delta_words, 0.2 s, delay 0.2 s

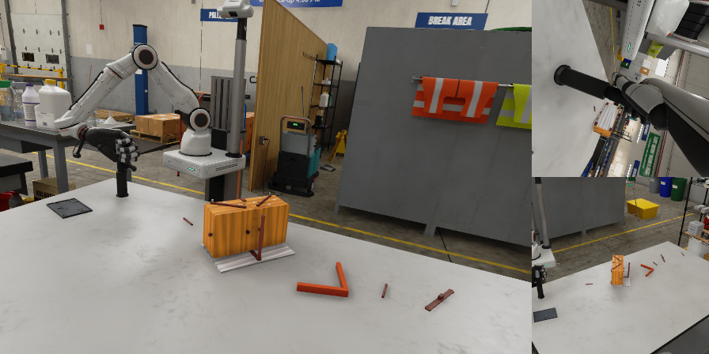R -529 348 1116, 55 36 -75, 81 0 59, 0, tips 91 136 113, 31 82 123, 7 83 129, -17 77 121, -42 72 105. Base. Camera 503, 3 30 95, 100 -10 0

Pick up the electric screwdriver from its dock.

R right 4 tipaway 0t500500500i500501502m500485472r500487472l501491478 B500500500
